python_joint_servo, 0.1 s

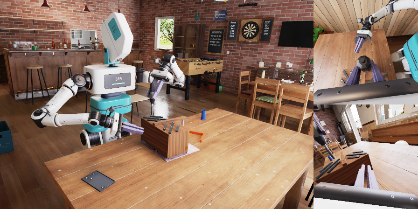R joints 32 55 -44 115 -87 31 -8, 498 -73 957, 44 83 -34, 73 -55 -41, 9. L joints 84 41 -51 109 -73 91 167, 416 66 1120, 6 -57 -82, -100 -10 0, 34. Torso joints 348. Base. Camera 1385 -744 1457, -72 63 -30, 65 76 4
right.servo_j([0.560, 0.967, -0.766, 2.011, -1.521, 0.546, -0.139])
right.gripper.move(0.009)
left.servo_j([1.465, 0.719, -0.886, 1.905, -1.281, 1.583, 2.917])
left.gripper.move(0.034)
torso.move(0.348)
base.move(0.000, 0.000, 0.000)

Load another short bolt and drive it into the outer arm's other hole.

right.servo_j([0.614, 1.011, -0.789, 1.990, -1.561, 0.632, 0.142])
right.gripper.move(0.010)
left.servo_j([1.416, 0.805, -0.840, 2.030, -1.205, 1.575, 2.898])
left.gripper.move(0.024)
